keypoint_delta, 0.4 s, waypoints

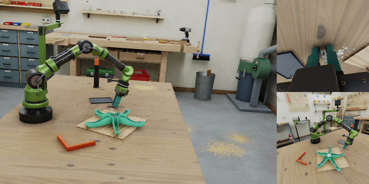R -100 609 1650, -30 95 -10, 29 0 -96, 20. Camera 626, 2 30 95, 100 -7 0

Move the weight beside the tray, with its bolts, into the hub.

R500500500506500481494500519
